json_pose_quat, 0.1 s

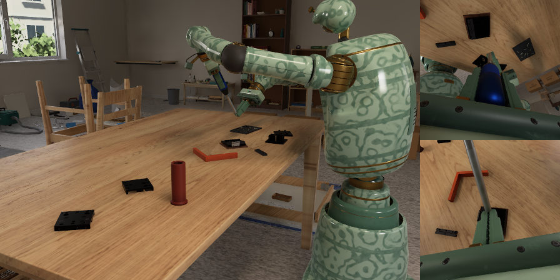R 523 32 134, 32 69 -65, 91 -42 0, 2. L 564 116 265, -22 -47 -85, 53 -79 30, 34. Base. Camera -100 1509 427, 44 -86 -25, -89 -46 0
{"right": {"position": [0.523, 0.032, 0.134], "rotation": [0.226, -0.766, -0.489, -0.351], "gripper": 0.002}, "left": {"position": [0.564, 0.116, 0.265], "rotation": [0.208, 0.930, 0.249, -0.173], "gripper": 0.034}, "base": [0.000, 0.000, 0.000]}

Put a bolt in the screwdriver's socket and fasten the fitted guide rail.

{"right": {"position": [0.523, 0.030, 0.132], "rotation": [0.228, -0.764, -0.488, -0.354], "gripper": 0.003}, "left": {"position": [0.563, 0.115, 0.263], "rotation": [0.209, 0.930, 0.248, -0.174], "gripper": 0.000}}
